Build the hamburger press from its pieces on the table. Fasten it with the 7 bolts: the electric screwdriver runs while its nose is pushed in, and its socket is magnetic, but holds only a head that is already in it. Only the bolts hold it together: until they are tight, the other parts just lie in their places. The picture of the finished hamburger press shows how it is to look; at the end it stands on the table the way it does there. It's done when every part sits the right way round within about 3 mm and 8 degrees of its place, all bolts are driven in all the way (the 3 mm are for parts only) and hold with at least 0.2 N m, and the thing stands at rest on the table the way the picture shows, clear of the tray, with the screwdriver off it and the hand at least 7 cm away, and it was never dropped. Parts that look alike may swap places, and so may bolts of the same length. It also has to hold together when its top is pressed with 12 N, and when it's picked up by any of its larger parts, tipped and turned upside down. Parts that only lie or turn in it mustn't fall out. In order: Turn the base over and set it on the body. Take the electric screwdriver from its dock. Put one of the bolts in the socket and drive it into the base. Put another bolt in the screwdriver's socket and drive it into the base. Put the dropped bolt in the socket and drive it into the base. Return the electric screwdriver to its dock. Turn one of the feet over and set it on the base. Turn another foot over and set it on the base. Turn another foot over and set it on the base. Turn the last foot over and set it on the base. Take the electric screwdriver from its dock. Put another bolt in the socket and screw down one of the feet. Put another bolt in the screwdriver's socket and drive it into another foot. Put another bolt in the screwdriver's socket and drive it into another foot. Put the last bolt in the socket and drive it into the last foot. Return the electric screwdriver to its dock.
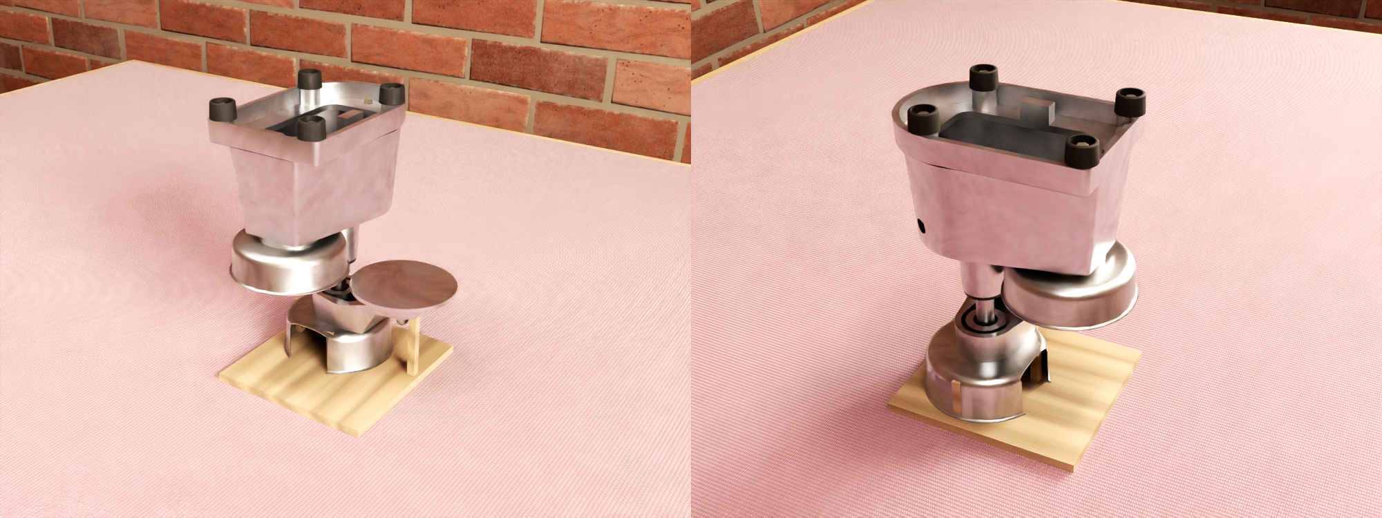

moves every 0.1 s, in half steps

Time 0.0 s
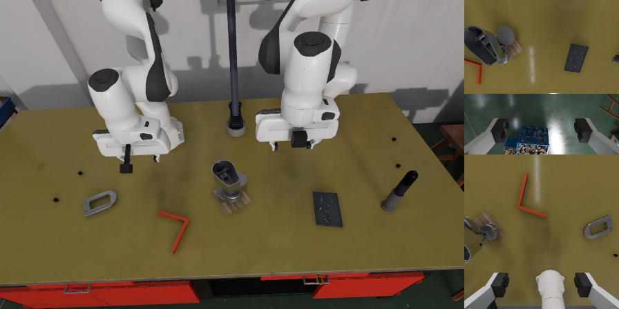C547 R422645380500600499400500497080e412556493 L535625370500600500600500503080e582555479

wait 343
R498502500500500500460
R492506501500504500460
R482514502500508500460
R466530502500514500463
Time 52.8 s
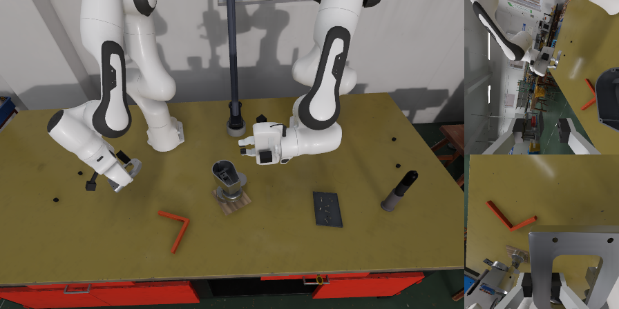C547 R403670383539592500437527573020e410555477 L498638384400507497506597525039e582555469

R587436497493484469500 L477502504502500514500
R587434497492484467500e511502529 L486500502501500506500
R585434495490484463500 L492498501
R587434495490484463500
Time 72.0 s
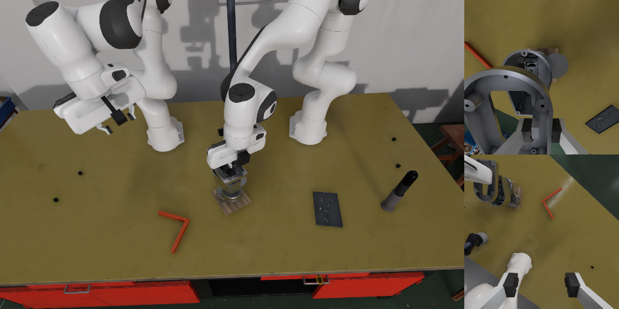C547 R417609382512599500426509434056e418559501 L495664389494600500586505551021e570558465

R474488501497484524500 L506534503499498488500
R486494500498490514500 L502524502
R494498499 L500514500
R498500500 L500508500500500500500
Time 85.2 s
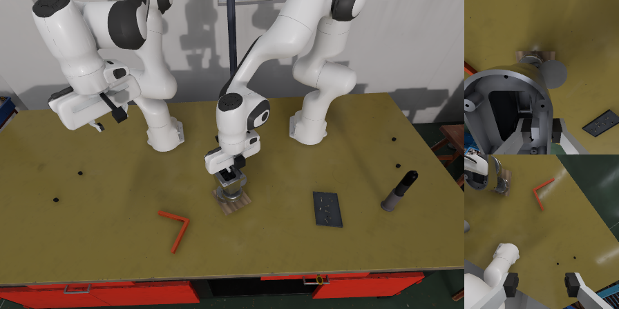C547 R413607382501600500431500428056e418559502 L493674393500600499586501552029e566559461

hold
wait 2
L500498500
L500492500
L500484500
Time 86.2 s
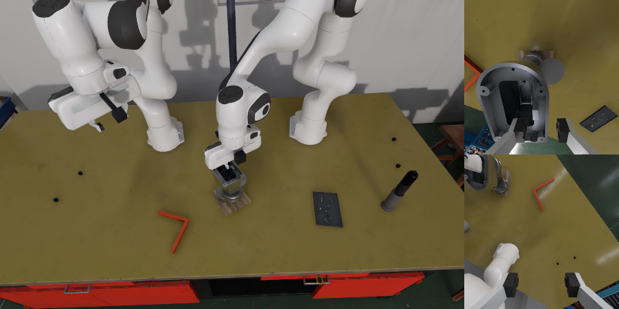C547 R413607382501600500431500428056e418559502 L494667393500600499586501552036e569558465

L529466493511510491528
L552474488518516484500
L574480486524522479500
L591488480531526475500
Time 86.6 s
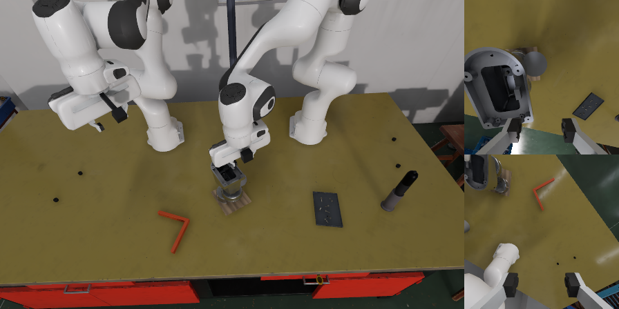C547 R413607382501600500431500428056e418559502 L501662392508599507589490543049e571557465

L599496477533528473500
L601504475535528476500
L606506473537528478500
L606508473536526480500
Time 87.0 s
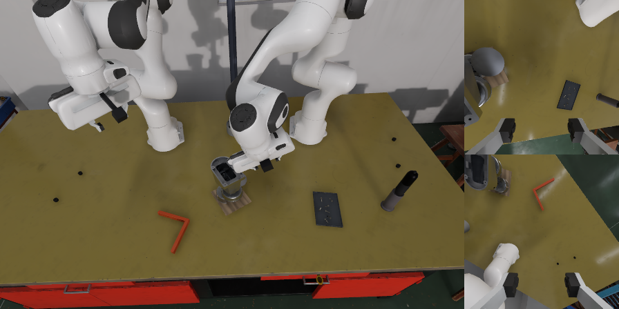C547 R413607382500600499431500428056e418559502 L524661386530591528592465516064e570559459

L603510477536524482500
L603514479536522482500
L603520477536522484500
L603522475536520486500
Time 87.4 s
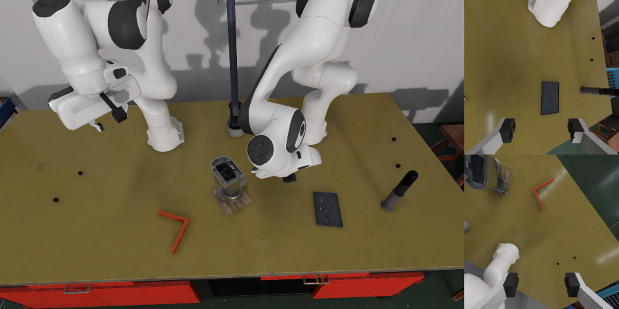C547 R413607382500600499431500428056e418559502 L545664382546578544588454490064e569562450

L603524475536520488500
L603526477536518488500e489528451
L601528481537518490500
L601528479537516492500
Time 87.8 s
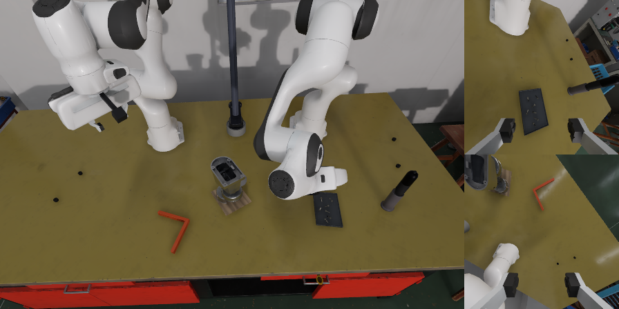C547 R413607382500600499431500428056e418559502 L566669377557561555582454466064e568568440

L601530477537516492500
L601528477537514492500
L599526481537514494500
L602526483539512494500
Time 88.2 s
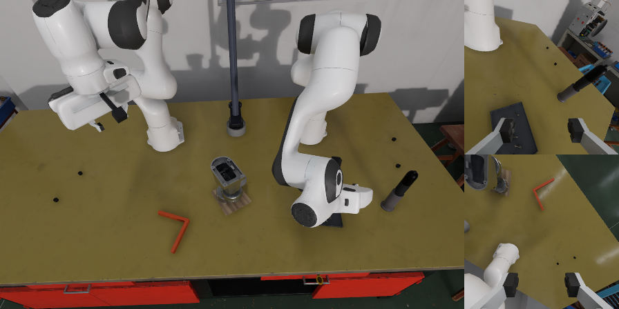C547 R413607382500600499431500428056e418559502 L587674373565543563576463446064e569576428

L602528487539510494500
L600530487539508496500
L600528487539508496500
L598528489541508496500
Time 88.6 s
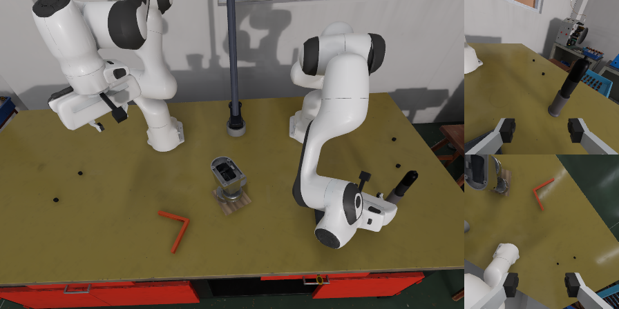C547 R413607382500600499431500428056e418559502 L608680370570522568572479433064e571586418

L596528490538506498500
L589528496534504498500
L579528499528504499500
L562526505520504498500
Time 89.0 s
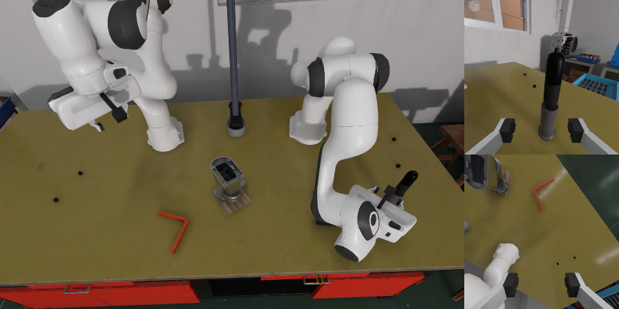C547 R413607382501600499431500428056e418559502 L626685369572504569570496428064e575597410

L543520511512502499500
L523516513
L513510507
L508504503
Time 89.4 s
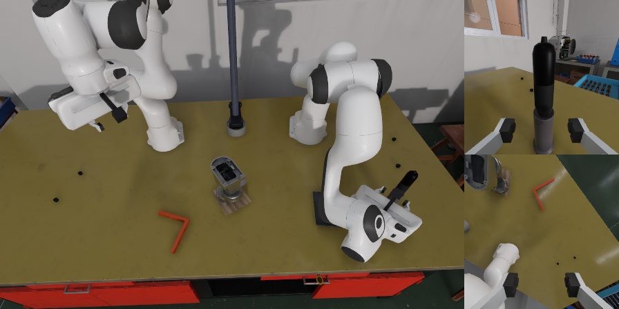C547 R413607382501600499431500428056e418559502 L633689371572500569569500428064e577599408

L504502502
hold
hold
hold
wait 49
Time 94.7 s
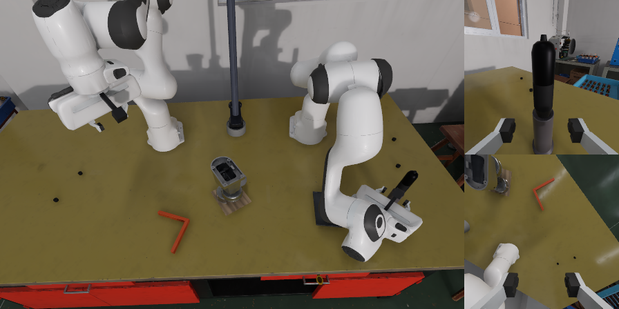C547 R413607382501600500431500428056e418559502 L633689371572501569569500428064e577599409

L506500503
L513500509
L524500517
L530500523500500502500
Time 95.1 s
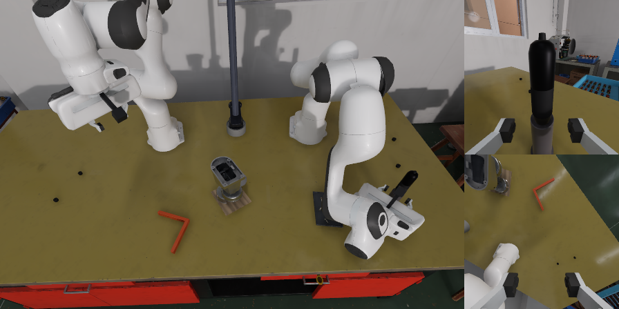C547 R413607382501600500431500428056e418559502 L636689373573501569569500427064e578598409

L531498528
L529498527
L522498521
L515500514
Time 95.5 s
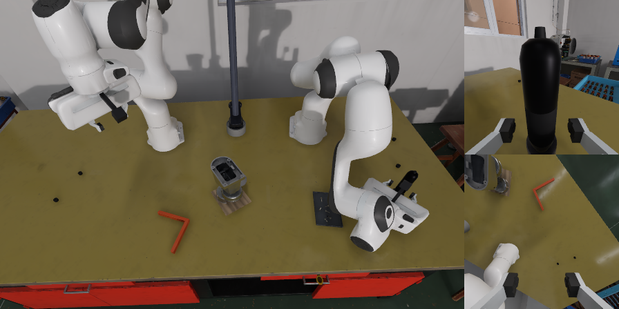C547 R413607382501600500431500428056e418559502 L642689378573501569569500427064e580595410

hold
hold
L500500500
L500500500500500500460
L500500500500500500460
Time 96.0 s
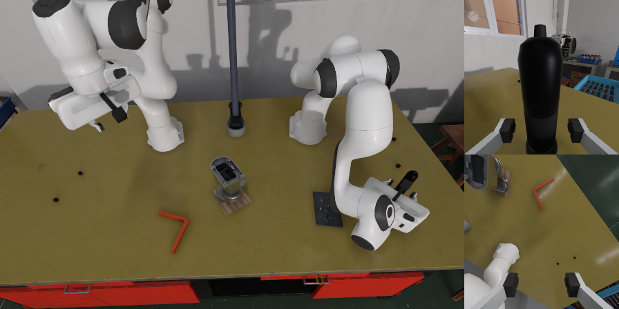C547 R413607382501600500431500428056e418559502 L642689379573501569569500427063e581594411

L500500500500500500460
L500500500500500500460
L500500500500500500460
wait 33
L500500500
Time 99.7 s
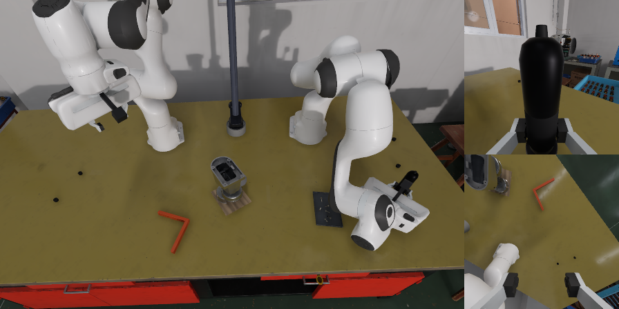C547 R413607382501600500431500428056e418559502 L642689379573501569569500427033e581594411

R508498499500496502500 L500494500
R520498500500492502500 L500484500
R542496501500484500500 L500462500
R562492501500476500500 L500442502
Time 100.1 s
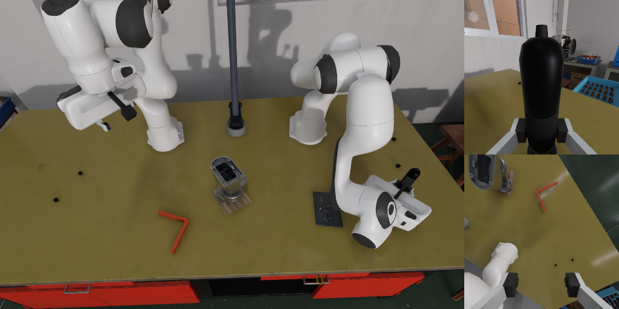C547 R419606382500600499437500422056e418559502 L642684379573501569569500427033e581592412

R582490501500470500500 L502424502
R598490503500466500500 L502414500
R604490503500468500500e499496488 L500410500
R606488506500470500500 L496412502500496498500
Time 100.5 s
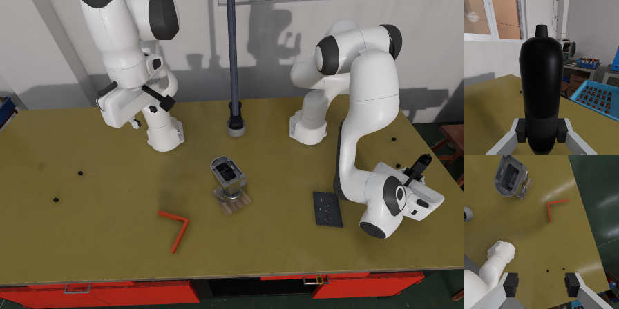C547 R439604382499600499457499410056e417559500 L643666379572502569569500428033e581582420

R602490507500474498500 L485420504500488498500
R604492507500474498500 L471430507500478500500
R602492507500478500500 L451442511500466500500
R602492507500480500500 L432452515500454498500
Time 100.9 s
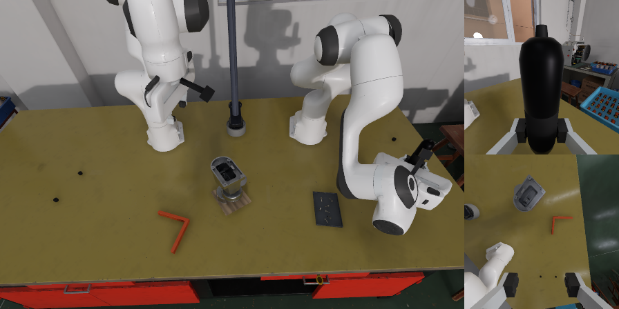C547 R461602384499600500473499404056e416557496 L635653381559502581581500441033e581577424

R602492507500480498500 L416458517502446498500
R602492507500482498500 L409462518502442500500
R602492507500484498500 L404466518502442500500
R604494507500484500500 L402470515502440500500
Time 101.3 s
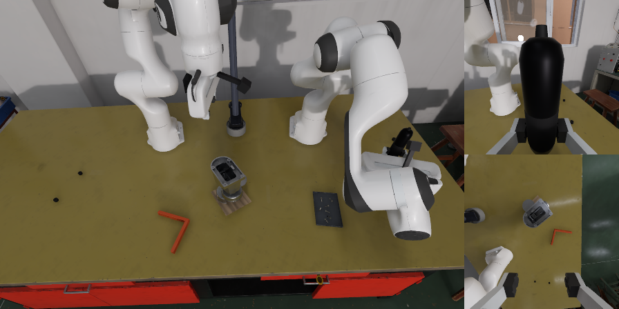C547 R482600385500600500486500401056e417556487 L616645385523502597597500477033e580580422

R602494509500486500500 L398472513502440500500
R600490509500486498500 L398474513502440500500
R602490507500486498500 L394478513502440500500
R606492508500486498500 L392482512502440500500
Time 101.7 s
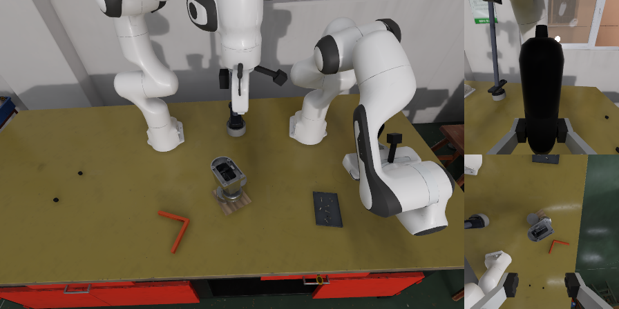C547 R501599387500600500495500400056e419556474 L597640388487501599599499513033e580580421

R598492507500488500500 L392484510500438502500
R586492505500492500500 L394482509500438502500
R562494505500494498500 L397482507500438500500
R540498504500496498500 L395484505500440500500e499448566
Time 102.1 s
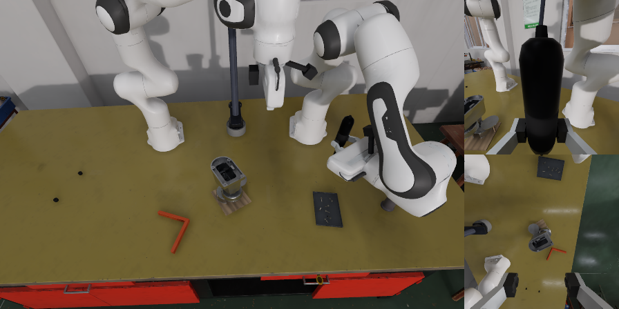C547 R519597388500600500501500400056e423559458 L575637390448501585585499552033e580573430

R518498502 L395484503498440502500
L396486499498438500500
L394484498500438500500
R500500500 L394484498500438500500
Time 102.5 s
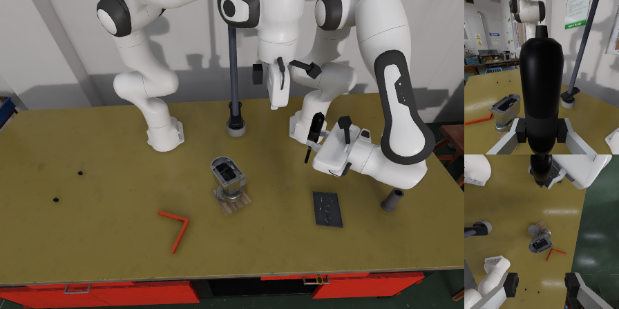C547 R521597388500600500502500400056e424559457 L550633390415500553553500585033e583562447

L396484495498440498500
L400484491498440498500
L404486494500442498500
L408486496502446498500
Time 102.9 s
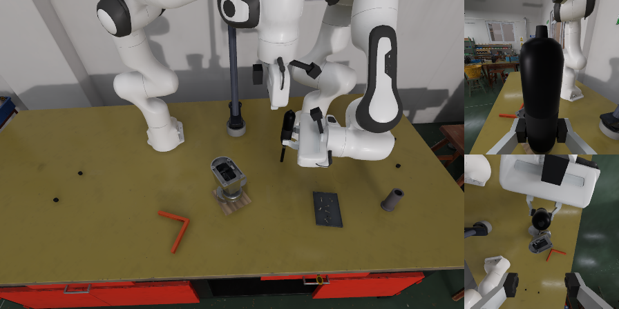C547 R521597388500600500502500400056e424559457 L530630389401499516516500599033e592555470

L424490498500458498500
L444494498500470498500
L464498498500484498500
L480500500
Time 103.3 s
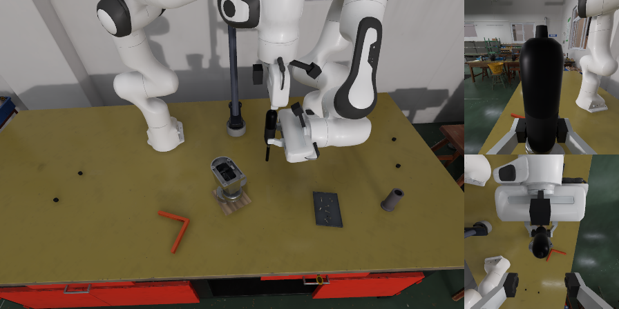C547 R521597388500600500502500400056e424559456 L519629389400500498498500600033e596555480

L492502499
hold
L498500500
hold
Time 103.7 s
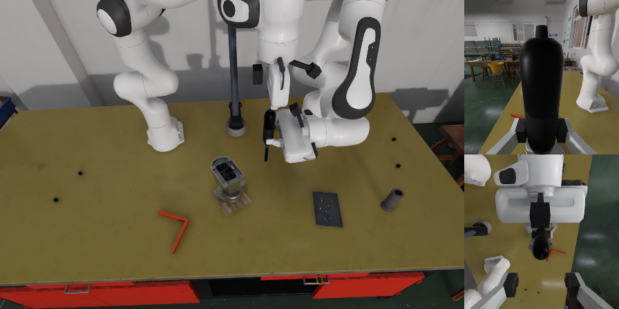C547 R521597388500600500502500400056e424559457 L518629388400501498498500600033e596555480

hold
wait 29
R500504500
R500512502
R498524502
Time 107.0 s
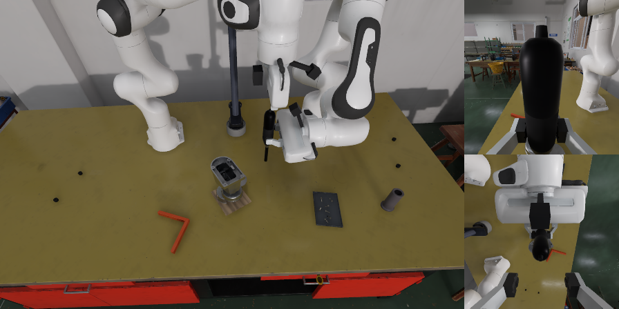C547 R521598388500600500502500400056e424559457 L518630389400501498498500600033e596555480

R496538502
R496546500
R498546502500498500500
R500542502
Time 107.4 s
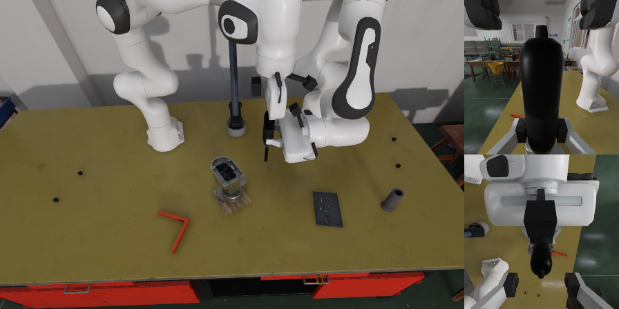C547 R520607389500600500502500400056e423559459 L518630389400501498498500600033e596555480

R502538500
R502532500
R500522502
R498512502
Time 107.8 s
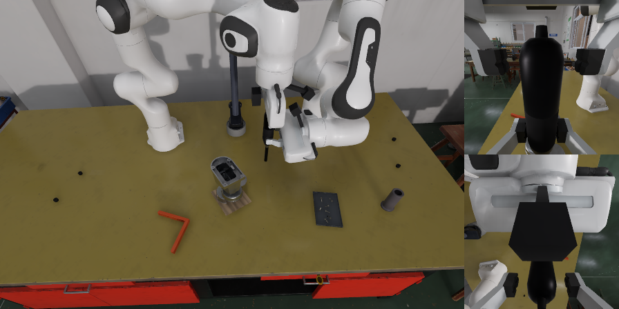C547 R521613389500600500503500400056e423558459 L518630389400501498498500600033e596555480

hold
hold
R500498500500500500460
R500500500500500500460
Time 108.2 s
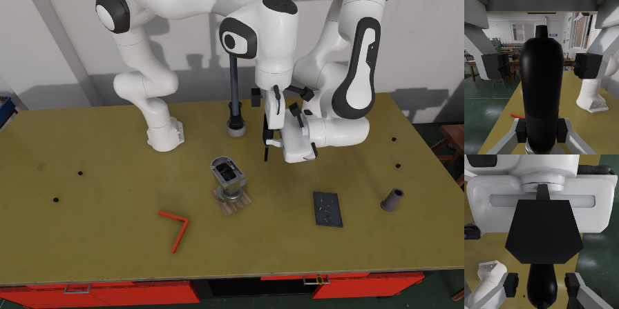C547 R520614389500600500503500400056e423558459 L518630389400501498498500600033e596555480

R500500500500500500460
R500500500500500500460
R502500500500500500490
R502500500500500500490
